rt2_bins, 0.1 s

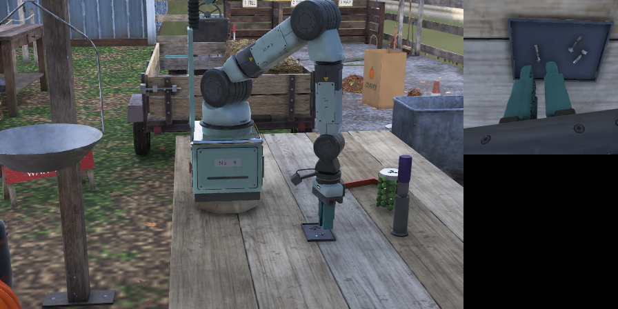R 254 -281 38, 0 0 -100, -19 98 0, 15. Camera -119 -1804 694, 7 96 -28, 100 -8 0

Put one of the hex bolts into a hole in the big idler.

0 128 128 126 128 128 129 222
